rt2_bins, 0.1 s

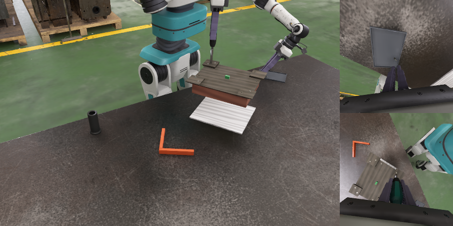R 351 -139 327, -2 -1 -100, -63 78 0, 27. L 434 242 44, -40 -31 -86, 60 -80 1, 8. Base. Camera 1045 -1125 802, -56 58 -59, 72 69 0

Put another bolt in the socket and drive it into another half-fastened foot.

0 127 127 127 128 128 128 255 128 128 128 128 128 128 237 128 128 128
